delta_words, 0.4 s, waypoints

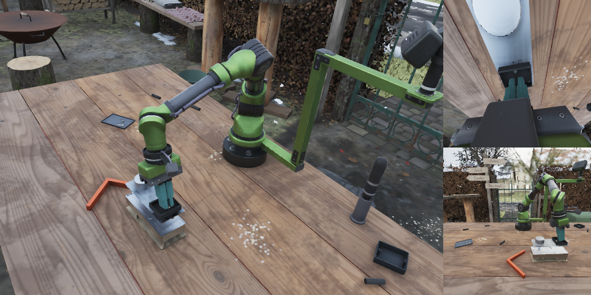R -97 629 657, 15 97 -17, 76 0 65, 6. Camera 756, 4 56 82, 100 -7 0

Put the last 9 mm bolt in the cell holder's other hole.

R down 11 close 6
